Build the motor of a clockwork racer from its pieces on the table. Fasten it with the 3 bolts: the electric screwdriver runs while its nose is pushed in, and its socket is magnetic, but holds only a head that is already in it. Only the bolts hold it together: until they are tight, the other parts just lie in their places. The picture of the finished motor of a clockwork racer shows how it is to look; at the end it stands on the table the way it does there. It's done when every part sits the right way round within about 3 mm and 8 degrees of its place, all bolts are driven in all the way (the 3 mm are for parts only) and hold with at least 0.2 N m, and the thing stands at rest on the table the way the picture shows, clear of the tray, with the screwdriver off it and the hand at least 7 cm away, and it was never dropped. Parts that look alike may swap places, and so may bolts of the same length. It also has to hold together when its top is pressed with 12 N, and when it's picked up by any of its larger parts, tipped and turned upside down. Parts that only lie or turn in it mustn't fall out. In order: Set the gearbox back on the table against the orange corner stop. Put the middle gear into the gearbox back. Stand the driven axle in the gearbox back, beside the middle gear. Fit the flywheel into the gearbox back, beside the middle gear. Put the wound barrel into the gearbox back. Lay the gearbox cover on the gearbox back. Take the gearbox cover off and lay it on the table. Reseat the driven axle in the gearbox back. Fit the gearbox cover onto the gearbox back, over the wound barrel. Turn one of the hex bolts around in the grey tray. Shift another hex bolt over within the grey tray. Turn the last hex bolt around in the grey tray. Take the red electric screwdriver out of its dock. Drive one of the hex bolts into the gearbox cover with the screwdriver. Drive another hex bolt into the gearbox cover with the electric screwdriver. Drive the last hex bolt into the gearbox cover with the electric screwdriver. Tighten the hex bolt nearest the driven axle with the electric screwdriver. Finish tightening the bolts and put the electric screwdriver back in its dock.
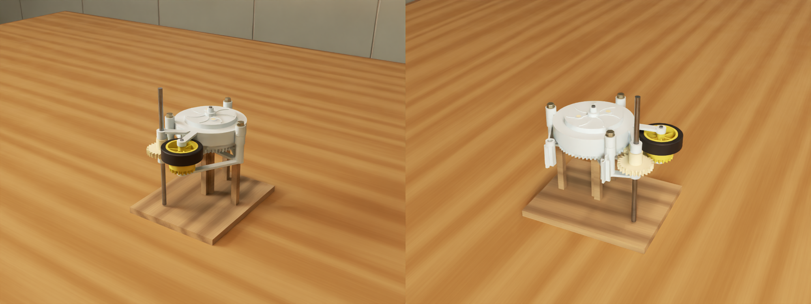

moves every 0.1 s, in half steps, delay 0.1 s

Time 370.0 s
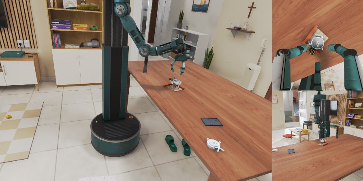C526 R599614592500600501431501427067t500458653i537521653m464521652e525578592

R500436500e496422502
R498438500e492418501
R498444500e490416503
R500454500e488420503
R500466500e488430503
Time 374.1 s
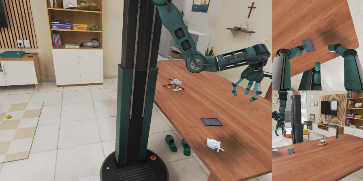C526 R651593446500600501431501427067t500458653i537521653m464521652e577555446

B558500500
B554500500
B550500500
B546500500
B542500500
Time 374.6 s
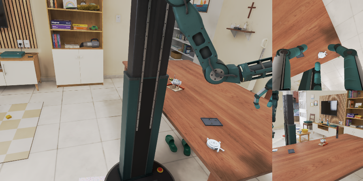C526 R662593416500600501431501427067t500458653i537521653m464521652e588555417

B537500500
B532500500
B526500500
B521500500
B516500500
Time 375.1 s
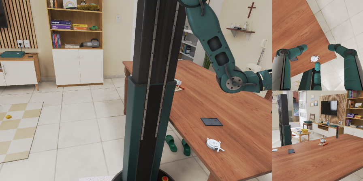C526 R668594398500600501431501427067t500458653i537521653m464521652e594555399

B510500500
hold
hold
hold
hold
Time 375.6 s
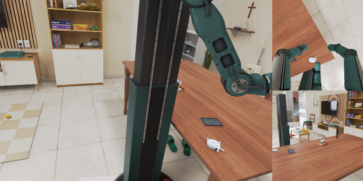C526 R670593394500600501431501427067t500458653i537521653m464521652e596555394

hold
hold
hold
hold
hold
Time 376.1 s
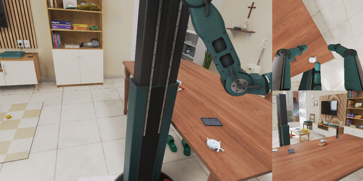C526 R670593394500600501431501427067t500458653i537521653m464521652e596555394

hold
hold
hold
hold
R496502502500498500500t500497500i503502500m496502501
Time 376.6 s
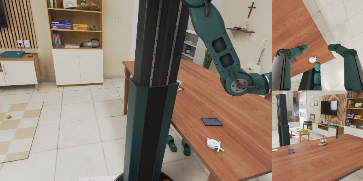C526 R670593394500600501431501427067t500458653i537521653m464521652e596555394

R481512509500492500500t500491500i508504500m491505501
R464522517500484500500t500491500i508505500m491505500
R448534526500476500500
R437542529500470500500
R429548534500468500500
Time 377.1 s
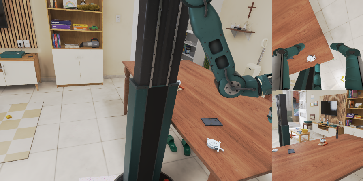C526 R663598398500600501440501420085t500449653i544525653m456525653e590559396

R425552536500466500500
R423552536500464500500
R423552536500464500500
R425552538500464502500
R427550538500466502500
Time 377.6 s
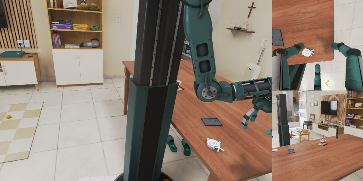C526 R642612407501600501469501405087t500448653i545526653m455526652e573567401

R427550536500466500500
R425550536500464500500
R427548534500466502500
R437548531500472502500
R452548522500478500500
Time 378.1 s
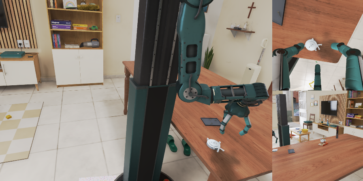C526 R624624416500600500499500400087t500448653i545526653m455526652e557570404

R469544514500486500500
R487538507
R498528502500498500500
R500514500
hold
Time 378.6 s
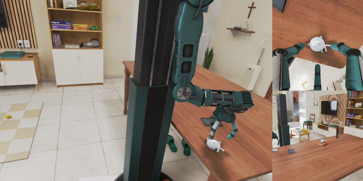C526 R615636421500600500513500401087t500448653i545526653m455526652e552571405

hold
hold
hold
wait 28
R500510502
R500526502
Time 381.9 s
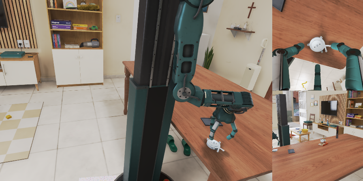C526 R615637421500600500514500401087t500448653i545526653m455526652e552571405

R502538502
R502544502
R500544502502502500500
R500540502
R500534500500500500500
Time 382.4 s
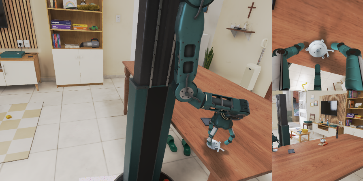C526 R615647422499600500513500401087t500448653i545526653m455526652e554570405

R500528500
R498518500
hold
R498502500
hold
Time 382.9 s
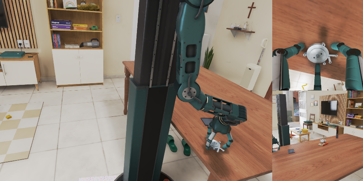C526 R615653422500600500513500401087t500448653i545526653m455526652e556570405

Rt500505500i496498500m504497500
hold
Rt500505500
Rt500504500i496498500m504498500
R498502502i496498500
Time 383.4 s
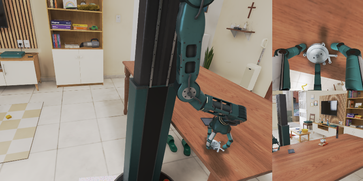C526 R615653422500600500513500401079t500454653i544525653m459524652e556570405

Rt500501500i499500500m501500500
Rt500506499i492496499m506496499
Rt500513497i484491497m515492497
Rt500515496i480489496m518490495
Rt500518495i478487494m521488493
Rt500517496i479488494m520488494
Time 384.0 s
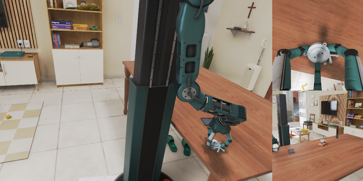C526 R615653422500600500513500401061t500463651i536521651m468519651e556570405

Rt500516496i479488494
hold
Rm520489493
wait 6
R500492500
R500482500
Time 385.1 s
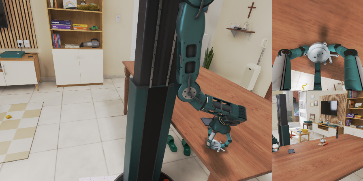C526 R615653422500600500513500401060t500464652i536521651m468519652e556570405

R500476500
R500476500
R500482500
hold
hold
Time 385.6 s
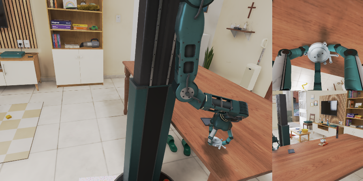C526 R615648422500600500513500401060t500464652i536521651m468519652e554570405

hold
hold
hold
B496500500
B489500500
B482500500
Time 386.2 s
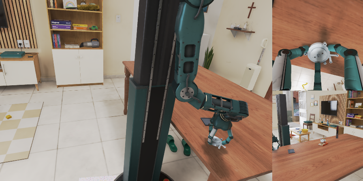C526 R615648423499600500513500401060t500464652i536521651m468519652e554570405

B476500500
B469500500
B462500500
B457500500
B452500500
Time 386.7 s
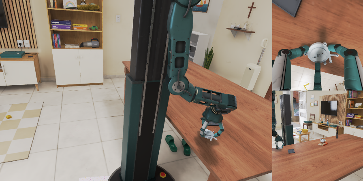C526 R609648438499600500513500401060t500464652i536521651m468519652e549570419

B446500501
B442500501
B438500501
B435500500
B432500500
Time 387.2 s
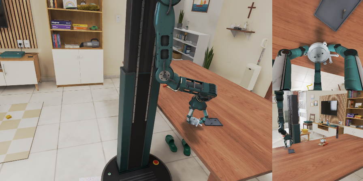C526 R600648464499600500513500401060t500464652i536521651m468519652e539570448

B430500500
B429500500
B428500500
B428500501
B429500501
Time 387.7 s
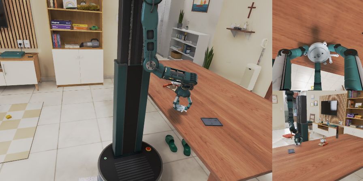C526 R585648504499600500513500401060t500464652i536521651m468519652e526570484

B431500501
B433500500
B436500500
B439500500
B443500500
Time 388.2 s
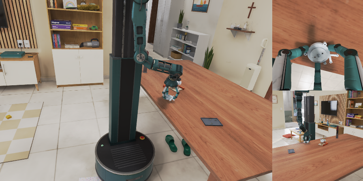C526 R573648539500600500514500401060t500464652i536521651m468519652e513570519

B448500500
B454500501
Rm520489493 B459500501
Rm520489493 B465500500
Rm520489493 B471500500
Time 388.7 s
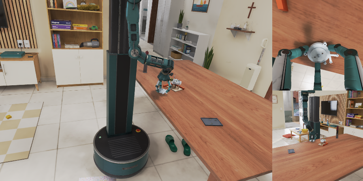C526 R564648564500600500514500401060t500464652i536521651m468519652e504570545

Rm520489493 B478500500
Rm520489493 B485500500
Rm520489493 B491500500
Rm520489493
Rm520489493
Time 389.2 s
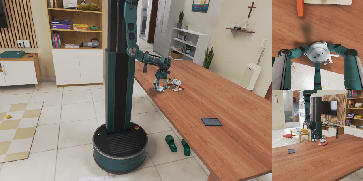C526 R560648573500600500514500401060t500464652i536521651m468519652e500570555

Rm520489493
Rm520489493
Rm520489493
Rm520489492
Rm520489492
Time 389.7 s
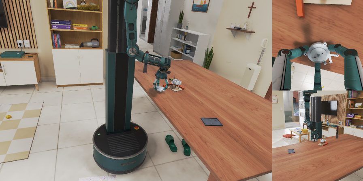C526 R560648573499600500514500401060t500464652i536521651m468518652e500570555

Rm520490493
Rm520490493
Rm520490493
Rm520490493
Rm520490493
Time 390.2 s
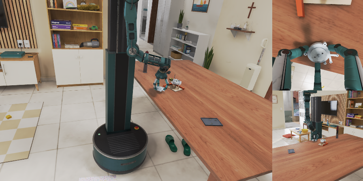C526 R561648573499600500514500401060t500464652i536521651m468518651e500570555

Rm520490493
Rm520490493
Rm520490493
Rm520490493
Rm520490493
R504492500498492496500m520490493
R510482501495484490500m520490493
R518474504492472481500m521490493
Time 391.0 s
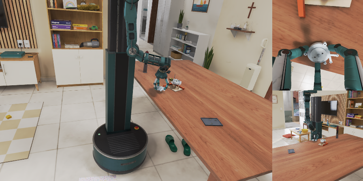C526 R561647573502600499518499402060t500464652i536521651m468518651e500570555

R522470504488462475500m521490493
R524466506486454475500m521490493
R526466506486450475500m521490493
R530468507486446475500m521490493
R527470508488446479500m521490493
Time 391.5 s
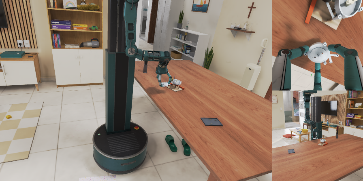C526 R568639574524597494549482415060t500464652i536521651m468518652e497571556

R527470510488444481500m521490493
R525470510487444483500m521490493
R525472510487444483500m521490493
R525474512487444485500m521490493
R525476512487442487500m521490493
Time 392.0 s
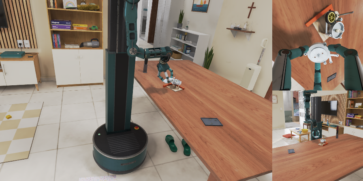C526 R576630577545589503582460458060t500464652i536521651m468518652e499570556

R525476512487442487500m521490493
R523478514489442487500m521490493
R523480514487442489500m521490493
R525480514487442489500m521490493
R523482514487442489500m521490493
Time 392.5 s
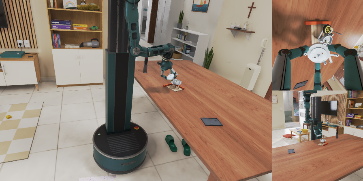C526 R583624581549585519585448512060t500464652i536521651m468518652e504570558

R523484514487442489500m521490493
R523486514485442489500m521490493
R523486514485442489500m521490493
R521488514485442491500m521490492
R521490514483442490500m521490492
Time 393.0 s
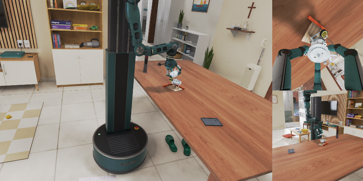C526 R589620585543584534559446560060t500464652i536521651m468518652e510569560

R521492514481444492500m521490493
R521492514480444494500m521490493
R519494514478444494500m521490493
R519498512476444496500m521490493
R519500510474446500500m521490493
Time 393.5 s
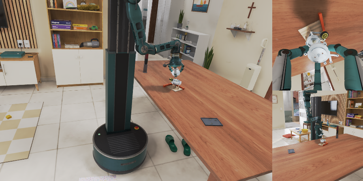C526 R594618589530588538518456588059t500464652i536521651m468518651e517567563

R517502508474448502500m521490493
R517506508474452502500m521490493
R514516505478462502500m521490493
R510528503482472502500m521490493
R504532500490484503500m521490493
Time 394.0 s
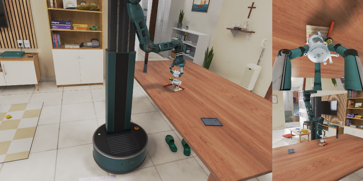C526 R598620590513596526476477594059t500464652i536521651m468518651e525563568

R500530500m521490493
R500518500m521490493
R500506500500500498500m521491492
Rm521491492
Rm521491493
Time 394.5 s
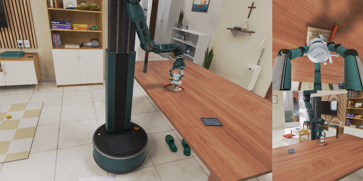C526 R599626590510597522469482593059t500464652i536521651m468518651e527563569

Rm521491493
Rm521491493
Rm521491493
Rm521491493
Rm521491493
Rm521491493
Rm521491493
Rm521491493
Rm521491493
Rm521491493
Rm521491493
Rm521491493
Rm521491493
Rm521491493
Rm521491493
Rm521491493
Rm521491493
Rm521491493
Rm521491493
Rm521491493
Rm521491493
Rm521491493
Rm521491493
Rm521491492
Rm522491492
Rm522491493
Rm522491493
Rm522491493
Rm522491492
Rm522491492
Rm522492492
Rm522492492
Rm522492492
R504502500500498502500m522492492
R508504503499494506500m522492492
R508504505m522492492
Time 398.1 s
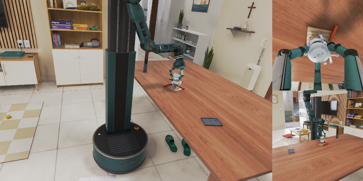C526 R599626590510597522469482593059t500464652i536521651m468518651e527562569

R506504505m522492492
R502504504m522492492
R500504504m522492492
Rm522492492
R502502502m522492492
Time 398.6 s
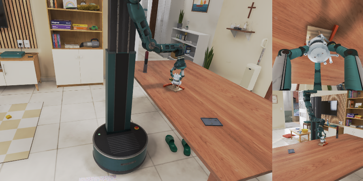C526 R600628592507597522467481592059t500464652i536521651m468518651e530561570

R502502502m522492492
R502502502m522492492
R500502502m522492492
R500502502m522492492
Rm522492492
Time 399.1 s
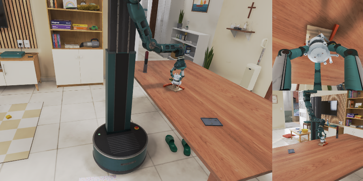C526 R600628592507597522467481592059t500464652i536521651m468518651e530561571

Rm522492492
Rm522492493
Rm522492493
Rm522492493
Rm522492492
Rm522492492
Rm522492492
Rm522492493
Ri479487494m522492493
Rm522492493
Rm522492493
Rm522492492
Rm522492492
Ri479487493m522492492
Rm522492492
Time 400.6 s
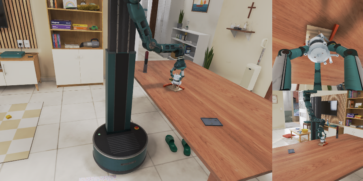C526 R600628592507597522467481592059t500464652i536521652m468518651e530561571

Rm522492492
Rm522492492
Rm522492492
Rm522493492
Rm522493492
Rm522493493
Rm522493493
Rm522493493
Ri478487493m522493493
Rm522493493
Rm522493493
Rt500515496m522493493
Rm522493493
Rm522493493
Rm522493493
Rm522493493
Rm522493493
Rm522493493
Rm522493493
Ri478487493m522493493
Ri478487493m522493493
R500498500494500503500i478487493m521493493
R500494502479500506500i478487493m521493493
R500490502471500508500i478487493m521493493
R500490504469500509500i478487493m521493493
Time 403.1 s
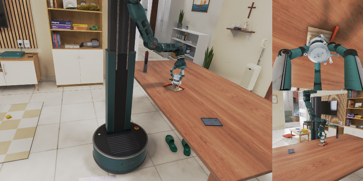C526 R600627592504599513467489594059t500464652i536521652m468518651e532559573

R500502504475500508500i478487493m521493493
R500518500i478487493m521493493
R500528498i478487493m521493493
R500528498i478487493m521493493
R500520500i478487493m521493493
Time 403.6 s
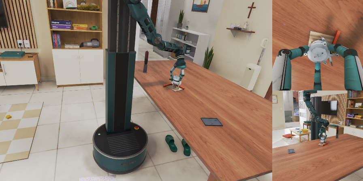C526 R600631592499600499467501595059t500464652i536521652m468518651e539553580

Ri478487493m521493493
Ri478487493m521493493
R500500500i478487493m521493493
Ri478486493m521493493
Rm521493493
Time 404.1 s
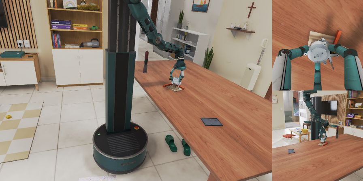C526 R600633592500600499467501595059t500464652i536521652m468518651e540552580

Rm521493493
Rm521493493
Rm521493493
Rm521493493
Rm521493493
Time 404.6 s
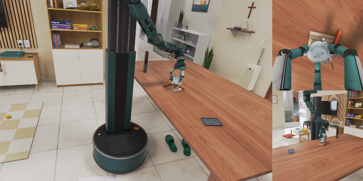C526 R600633592500600499467501595059t500464652i536521652m468518651e540552580

Rm521493493
Rm521493493
Rm521493493
Rm521493493
Ri478486492m521493493
Ri478486492m521493493
Ri478486492m521493493
Ri478486492m521493493
Ri478486492m521493493
Ri478486492m521493493
Ri478486492m521494493
Ri478486492m521494493
Ri478486492m521494493
Ri478486492m521494493
Ri478486492m521494493
Ri478486492m521494493
Ri478486492m521494493
Ri478486492m521494493
Ri478486492m521494493
Ri478486492m521494493
Ri478486492m521494493
Ri478486492m521494493
Ri478486492m521494493
Ri478486492m521494493
Ri478486492m521494493
Ri478486492m521494493
Ri478486492m521494493
Ri478486492m521494493
Ri478486492m521494493
Ri477486492m521494493
Ri477486492m521494493
Ri477486492m521494493
Ri477486492m521494493
Ri477486492m521494493
Ri477486492m521494493
Ri477486492m521494493
Ri477486492m521494493
Ri477486492m521494493
Ri477486492m521494493
Ri477486492m521494493
Ri477486492m521494493
Ri477486492m521494493
Ri477486492m521494493
Ri477486492m521494493
Ri477486492m521494493
Ri477486492m521494493
Ri477486492m521494494
Ri477486492m521494494
Ri477486492m521494494
Ri477486492m521494493
Ri477486492m521494493
Ri477486492m521494493
Ri477486492m521494493
Ri477486492m521494493
Ri477486492m521494493
Ri477486492m521494493
Ri477486492m521494493
Ri477486492m521494493
Ri477486492m521494493
Ri477486492m521494494
Ri477486492m521494494
R500502500i477486492m521494493
R500502500500498502500i477486492m521494493
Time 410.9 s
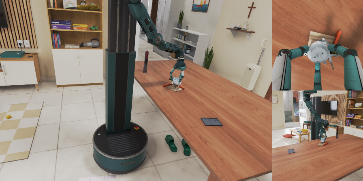C526 R600633592500600499467501595059t500464652i536521652m468519652e540552580

R500502500i477486492m521494493
R500502500i477486492m521494493
Ri477486492m521494493
Ri478486492m521494493
R500502500i477486492m521494494
R500502500500502500500i477486492m521494494
R500502502i478486492m521494493
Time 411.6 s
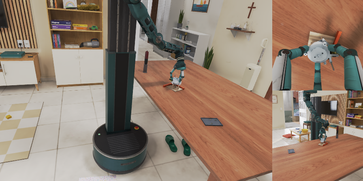C526 R600634592499600499467500594059t500464652i536521652m468519651e541551581

R500502502500498500500i478486492m521494493
R498504500i478486492m521494493
R498502498500500500500t501513496i479487493m520495494
R500502498500502500500i479487493m520495494
R500504498i479487493m520495494
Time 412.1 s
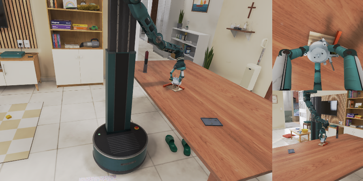C526 R600634592499600499467500594056t500465652i534519651m469518651e541551581

R500504500i479487493m519495494
R500504500500498500500i479487493m519495494
Ri480487493m519495494
R498506500500502500500i480487493m519495494
Ri480487493m519495494
